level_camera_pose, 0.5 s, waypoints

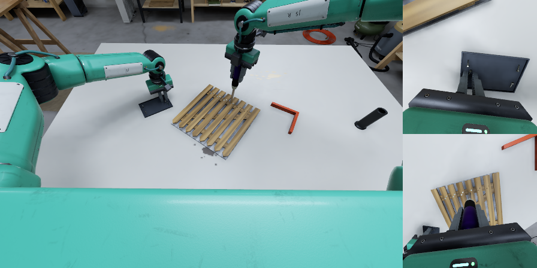R 143 430 530, 1 100 0, 76 -1 -65, 29. L -189 597 568, 0 100 0, -91 0 -42, 11. Base. Camera 612, 0 86 52, 100 0 0
R536607383501600500576499435029 L453649392500600500409500458011 B500500500

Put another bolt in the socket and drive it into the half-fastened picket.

R536607383501600500576499435000 L453650392500600500409500458007
